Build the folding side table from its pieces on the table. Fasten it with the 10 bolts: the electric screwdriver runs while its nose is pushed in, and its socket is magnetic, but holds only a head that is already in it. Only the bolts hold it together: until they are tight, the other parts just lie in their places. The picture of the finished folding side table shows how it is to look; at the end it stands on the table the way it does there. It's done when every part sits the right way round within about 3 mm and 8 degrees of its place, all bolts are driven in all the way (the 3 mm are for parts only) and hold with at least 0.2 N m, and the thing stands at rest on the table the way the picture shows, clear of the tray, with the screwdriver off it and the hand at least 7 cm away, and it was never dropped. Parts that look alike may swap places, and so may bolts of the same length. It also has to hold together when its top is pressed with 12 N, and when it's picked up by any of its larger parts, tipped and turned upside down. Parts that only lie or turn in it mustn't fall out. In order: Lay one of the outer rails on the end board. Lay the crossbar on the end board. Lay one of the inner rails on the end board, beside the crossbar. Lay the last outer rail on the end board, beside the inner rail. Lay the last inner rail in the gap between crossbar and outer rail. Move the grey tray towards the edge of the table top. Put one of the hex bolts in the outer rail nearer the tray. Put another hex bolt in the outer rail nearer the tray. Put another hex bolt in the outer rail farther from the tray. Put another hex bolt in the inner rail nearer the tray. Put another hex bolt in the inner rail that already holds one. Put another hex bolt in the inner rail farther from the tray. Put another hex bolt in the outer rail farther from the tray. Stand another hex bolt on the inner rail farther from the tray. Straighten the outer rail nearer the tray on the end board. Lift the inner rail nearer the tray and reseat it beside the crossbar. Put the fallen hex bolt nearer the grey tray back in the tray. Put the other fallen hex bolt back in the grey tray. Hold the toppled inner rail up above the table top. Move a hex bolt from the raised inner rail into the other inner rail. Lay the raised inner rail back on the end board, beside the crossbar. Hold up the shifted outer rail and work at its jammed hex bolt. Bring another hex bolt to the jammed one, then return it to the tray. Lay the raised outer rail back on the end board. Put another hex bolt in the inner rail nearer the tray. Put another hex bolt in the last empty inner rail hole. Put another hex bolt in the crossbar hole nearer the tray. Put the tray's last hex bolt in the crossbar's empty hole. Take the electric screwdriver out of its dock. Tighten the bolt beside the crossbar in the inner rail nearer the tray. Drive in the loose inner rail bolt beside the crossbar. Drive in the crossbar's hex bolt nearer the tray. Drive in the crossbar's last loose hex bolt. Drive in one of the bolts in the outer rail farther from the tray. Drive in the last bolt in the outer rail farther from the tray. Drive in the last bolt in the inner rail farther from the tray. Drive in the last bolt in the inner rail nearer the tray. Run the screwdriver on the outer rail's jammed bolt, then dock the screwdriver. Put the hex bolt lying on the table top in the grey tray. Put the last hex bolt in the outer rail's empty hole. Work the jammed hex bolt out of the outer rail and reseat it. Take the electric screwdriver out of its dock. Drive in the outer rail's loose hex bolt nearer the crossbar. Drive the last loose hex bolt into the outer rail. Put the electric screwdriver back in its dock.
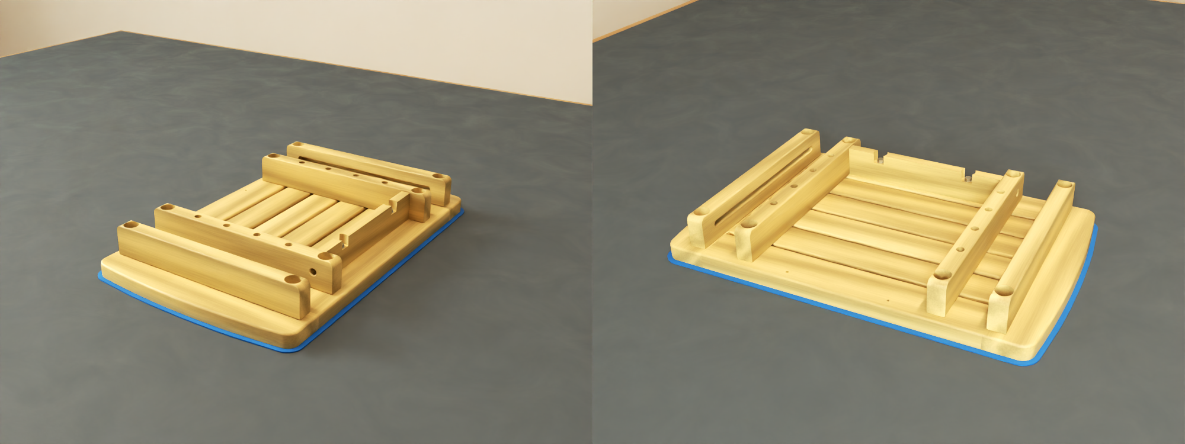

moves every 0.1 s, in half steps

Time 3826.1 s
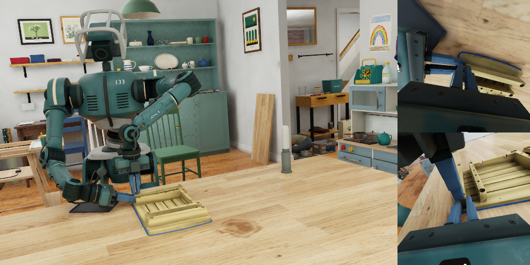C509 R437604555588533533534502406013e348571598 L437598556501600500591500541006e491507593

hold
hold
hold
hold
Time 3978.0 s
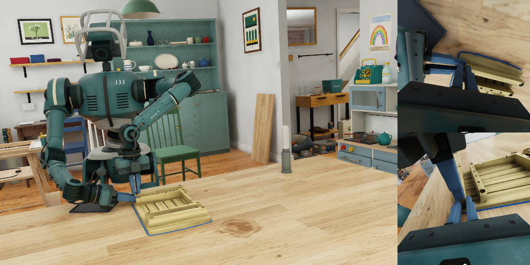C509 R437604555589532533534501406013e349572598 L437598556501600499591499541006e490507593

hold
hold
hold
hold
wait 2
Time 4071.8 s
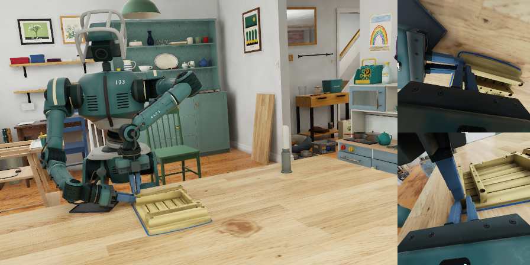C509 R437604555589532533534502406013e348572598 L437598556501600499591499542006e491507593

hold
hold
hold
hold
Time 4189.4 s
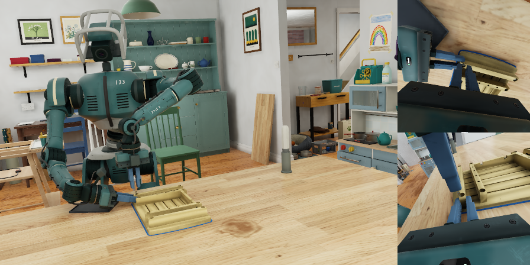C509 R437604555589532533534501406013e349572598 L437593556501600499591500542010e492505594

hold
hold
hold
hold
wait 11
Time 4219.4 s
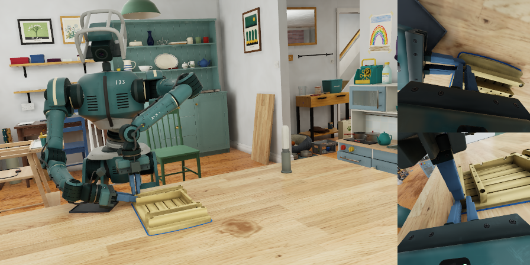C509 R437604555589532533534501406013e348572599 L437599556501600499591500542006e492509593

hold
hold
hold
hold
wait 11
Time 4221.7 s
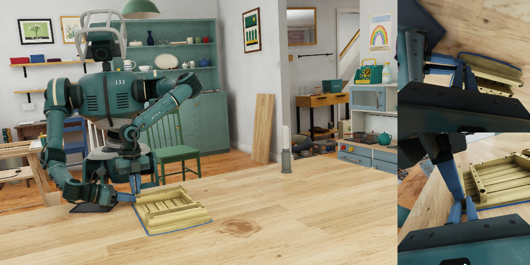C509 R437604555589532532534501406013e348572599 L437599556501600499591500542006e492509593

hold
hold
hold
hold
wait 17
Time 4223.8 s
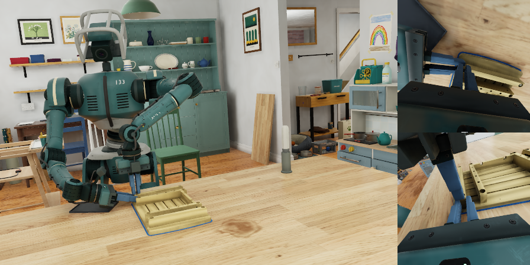C509 R437604555589532532534501406013e348572599 L437599556501600499591500542006e492509593

hold
hold
hold
hold
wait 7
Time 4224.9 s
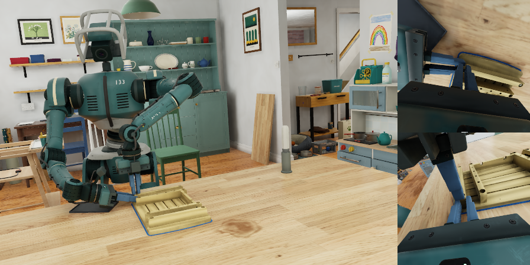C509 R437604555589532532534501406013e348572599 L437599556501600499591500542006e492509593

hold
hold
hold
hold
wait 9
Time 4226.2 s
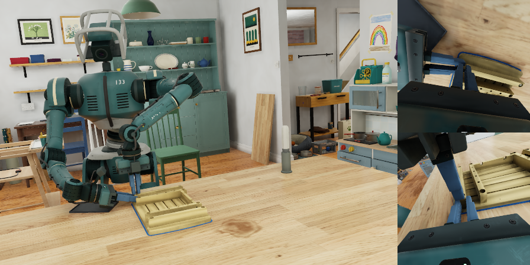C509 R437604555589532532534501406013e348572599 L437599556501600499591500542006e492508593

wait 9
L498492499
hold
hold
hold
hold
hold
hold
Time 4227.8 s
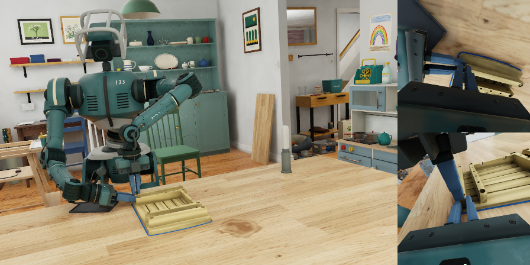C509 R437604555589532532534501406013e348572599 L437599556501600499591499542006e491509593

hold
hold
hold
hold
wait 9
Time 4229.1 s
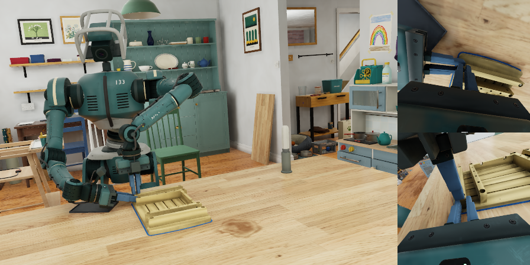C509 R437604555589532532534501406013e348572599 L437599556501600499591499542006e491509593

hold
hold
hold
hold
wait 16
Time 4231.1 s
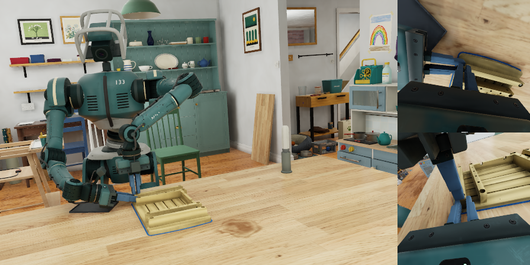C509 R437604555589532532534501406013e348572599 L437599556501600499591499542006e491508593

hold
hold
hold
hold
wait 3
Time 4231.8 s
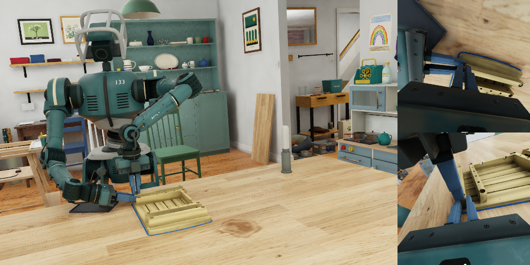C509 R437604555589532532534501406013e348572599 L437599556501600499591499542006e491509593

hold
hold
hold
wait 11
L500492500
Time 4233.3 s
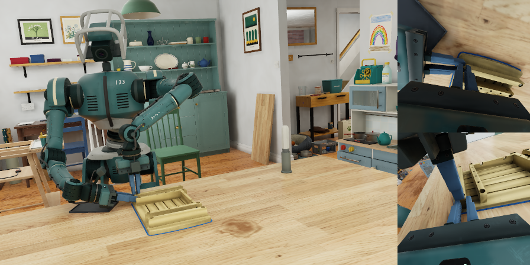C509 R437604555589532532534501406013e348572599 L437599556501600499591499542006e491508593

hold
hold
hold
hold
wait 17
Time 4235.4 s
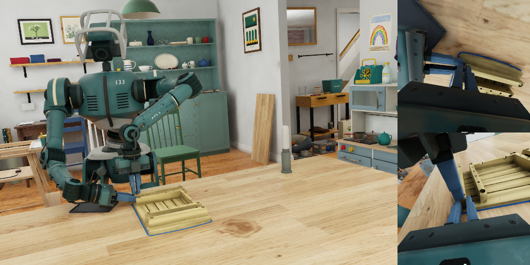C509 R437604555589532532534501406013e348572599 L437599556501600499591500542006e492508593

hold
hold
hold
hold
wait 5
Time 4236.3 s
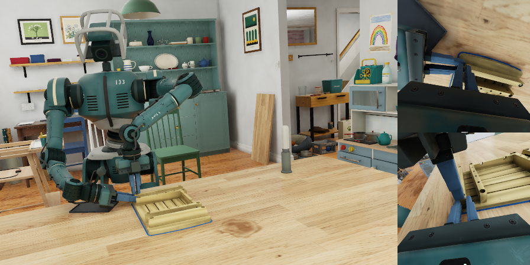C509 R437604555589532532534501406013e348572599 L437599556501600499591500542006e492508593

hold
hold
hold
hold
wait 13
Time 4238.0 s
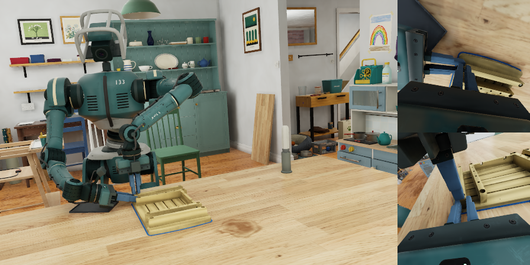C509 R437604555589532532534501406013e348572599 L437599556501600499591500542006e492508593

hold
hold
hold
hold
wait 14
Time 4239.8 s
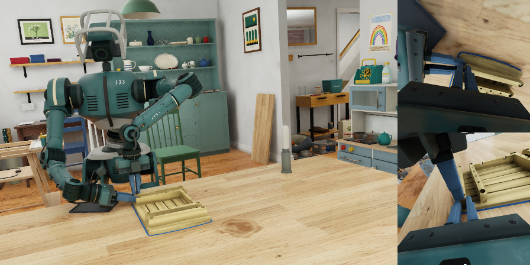C509 R437604555589532532534501406013e348572599 L437599556501600499591500542006e492508593

hold
hold
hold
hold
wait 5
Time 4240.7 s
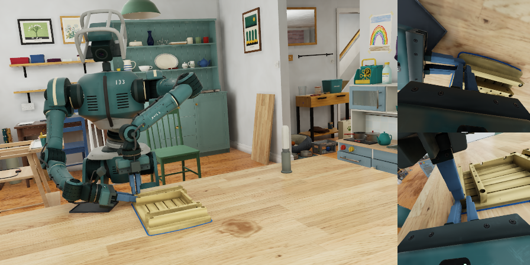C509 R437604555589532532534501406013e348572599 L437599556501600499591500542006e492508593

hold
hold
hold
hold
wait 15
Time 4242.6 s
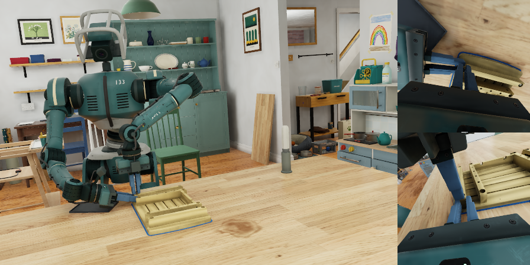C509 R437604555589532532534501406013e348572599 L437598556501600499591500542006e492508593

hold
hold
hold
hold
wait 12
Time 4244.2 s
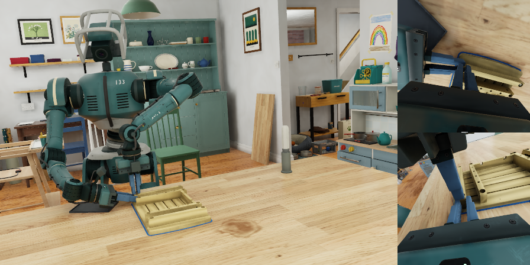C509 R437604555589532532534501406013e348572599 L437598556501600499591500542006e492508593

hold
hold
hold
hold
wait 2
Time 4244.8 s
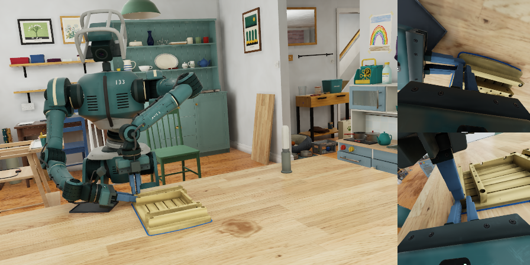C509 R437604555589532532534501406013e348572599 L437598556501600499591500542006e492508593

R496518502
hold
L500494500
hold
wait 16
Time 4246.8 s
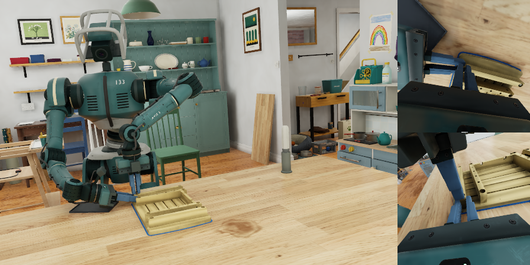C509 R437604555589532532534501406013e348572599 L437598556501600499591500542006e492508593

hold
hold
hold
hold
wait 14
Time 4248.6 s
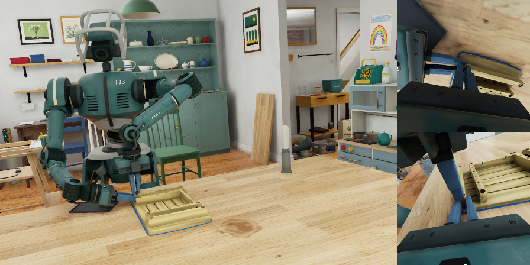C509 R437604555589532532534501406013e348572599 L437598556501600499591500542006e492508593

hold
hold
hold
hold
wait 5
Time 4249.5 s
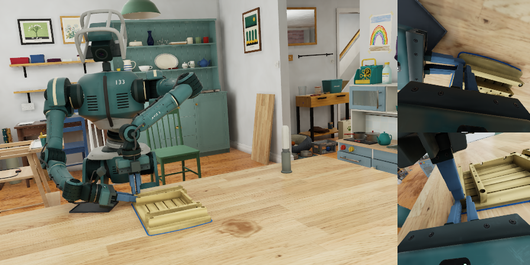C509 R437604555589532532534501406013e348572599 L437598556501600499591500542006e492508593

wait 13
L500492500
L501492498
hold
hold
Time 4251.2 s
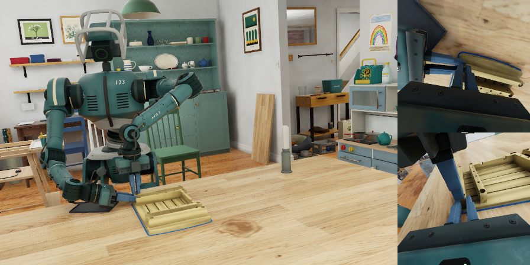C509 R437604555589532532534501406013e348572599 L437598556501600499591500542006e492508593

hold
hold
hold
hold
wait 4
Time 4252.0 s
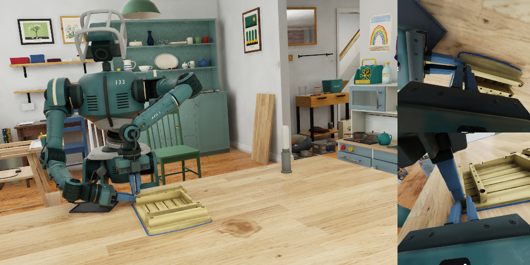C509 R437604555589532532534501406013e348572599 L437598556501600499591500542006e492509593

hold
hold
hold
hold
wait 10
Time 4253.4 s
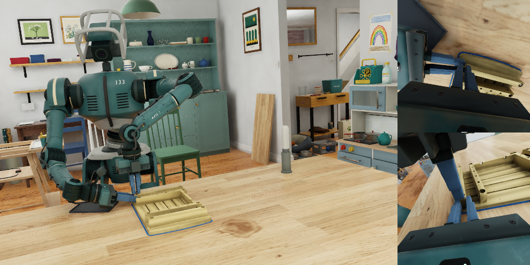C509 R437604555589532532534501406013e348572599 L437598556501600499591500542006e492509593

hold
hold
hold
hold
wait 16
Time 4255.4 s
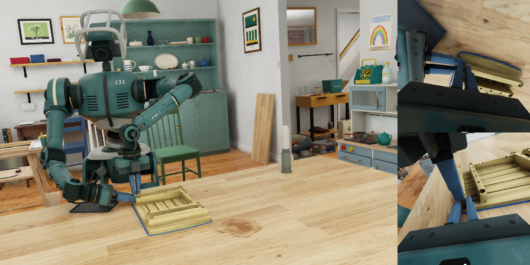C509 R437604555589532532534501406013e348572599 L437598556501600499591500542006e492509593

hold
hold
hold
hold
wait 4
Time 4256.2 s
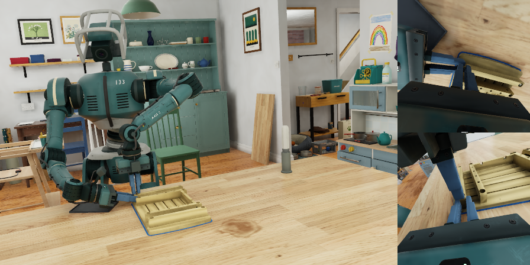C509 R437604555589532532534501406013e348572599 L437598556501600499591500542006e492509593

hold
hold
hold
hold
hold
hold
L498492499
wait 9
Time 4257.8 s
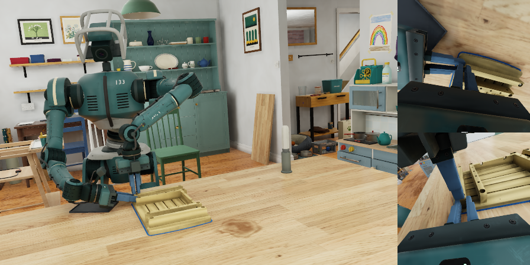C509 R437604555589532532534501406013e348572599 L437598556501600499591499542006e491508593

hold
hold
hold
hold
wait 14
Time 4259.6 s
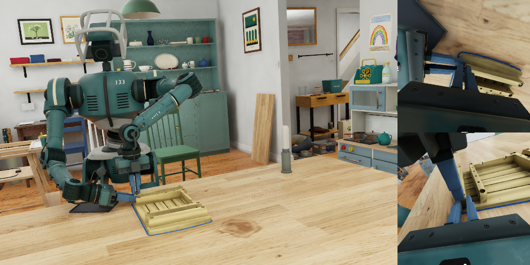C509 R437604555589532532534501406013e348572599 L437598556501600499591500542006e491508593

hold
hold
hold
hold
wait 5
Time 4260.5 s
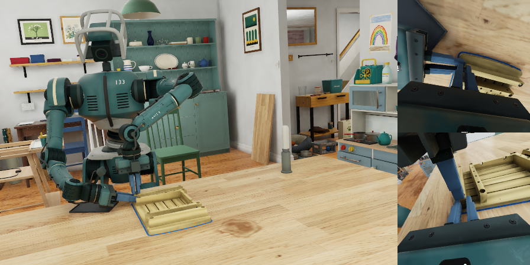C509 R437604555589532532534501406013e348572599 L437598556501600499591500542006e491508593

hold
hold
hold
hold
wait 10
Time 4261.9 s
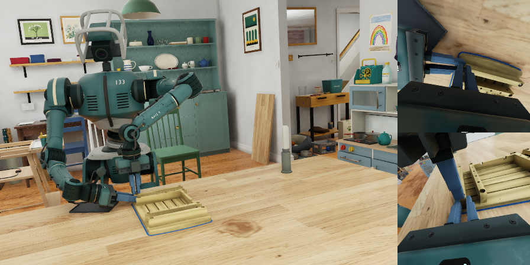C509 R437604555589532532534501406013e348572599 L437598556501600499591500542006e491508593

hold
hold
hold
hold
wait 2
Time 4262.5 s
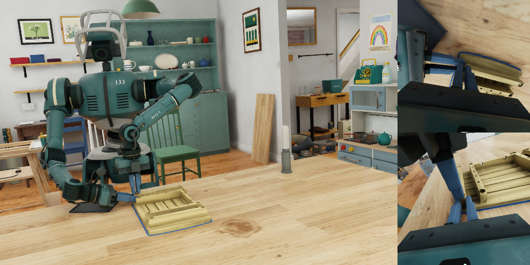C509 R437604555589532532534501406013e348572599 L437598556501600499591500542006e491508593

hold
hold
hold
L500494500
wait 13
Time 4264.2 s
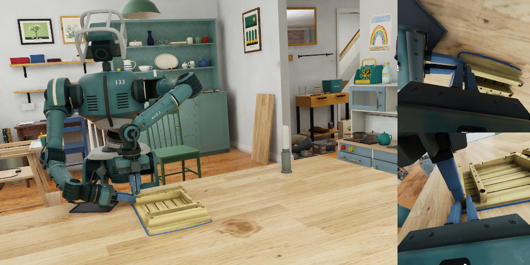C509 R437604555589532532534501406013e348572599 L437598556501600499591500542006e492508593

hold
hold
hold
hold
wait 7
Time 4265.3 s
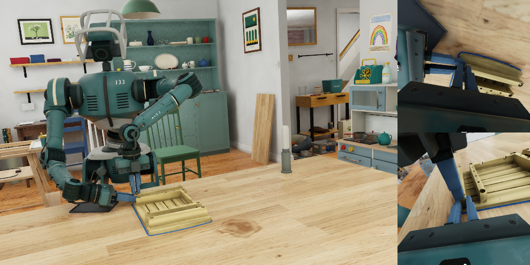C509 R437604555589532532534501406013e348572599 L437598556501600499591500542006e492508593

hold
hold
hold
hold
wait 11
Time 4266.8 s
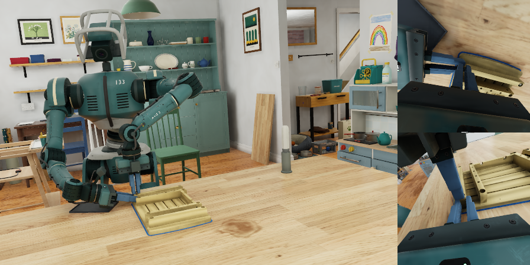C509 R437604555589532532534501406013e348572599 L437598556501600499591500542006e492508593

hold
hold
hold
hold
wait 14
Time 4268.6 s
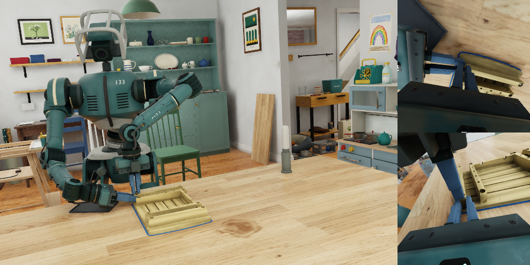C509 R437604555589532532534501406013e348572599 L437598556501600499591500542006e492508593

hold
hold
L500492500
hold
R496520502
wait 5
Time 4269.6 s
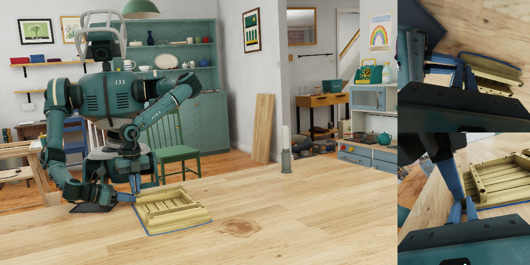C509 R437604555589532532534501406013e348572599 L437598556501600499591500542006e492508593

hold
hold
hold
hold
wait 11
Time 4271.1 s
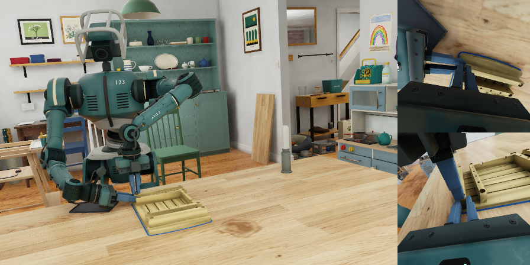C509 R437604555589532532534501406013e348572599 L437598556501600499591500542006e492508593

hold
hold
hold
hold
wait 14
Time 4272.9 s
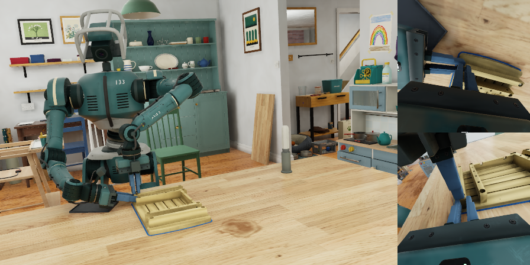C509 R437604555589532532534501406013e348572599 L437598556501600499591500542006e492508593

hold
hold
hold
hold
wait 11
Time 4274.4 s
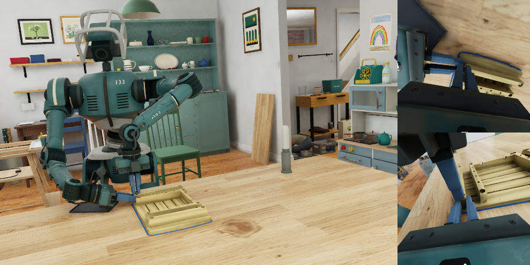C509 R437604555589532532534501406013e348572599 L437598556501600499591500542006e492508593

hold
hold
R498518503
hold
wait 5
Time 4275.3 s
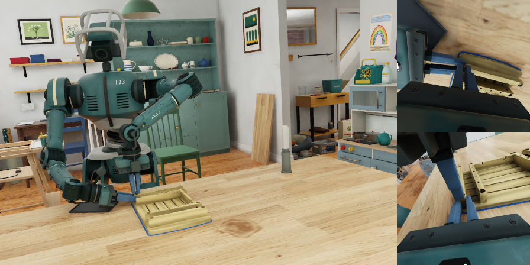C509 R437604555589532532534501406013e348572599 L437598556501600499591500542006e492508593

hold
hold
hold
hold
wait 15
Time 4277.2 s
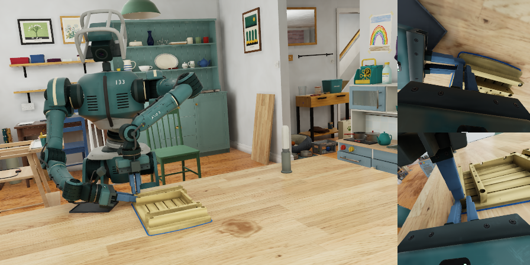C509 R437604555589532532534501406013e348572599 L437598556501600499591500542006e492508593

hold
hold
hold
hold
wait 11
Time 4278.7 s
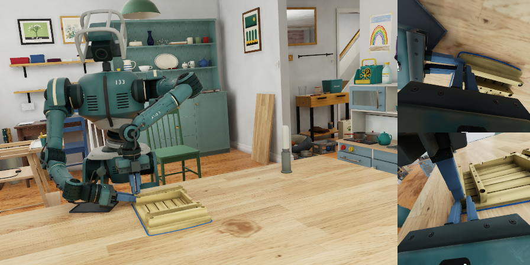C509 R437604555589532532534501406013e348572599 L437598556501600499591500542006e492508593

hold
hold
hold
hold
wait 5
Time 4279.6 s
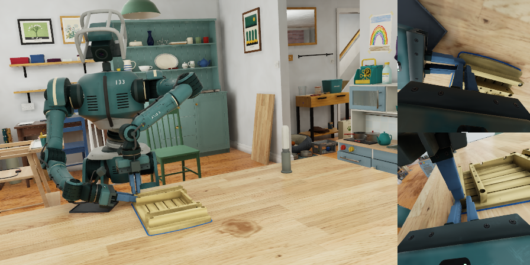C509 R437604555589532532534501406013e348572599 L437598556501600499591500542006e492508593

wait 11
R496518502
hold
hold
hold
hold
hold
hold
hold
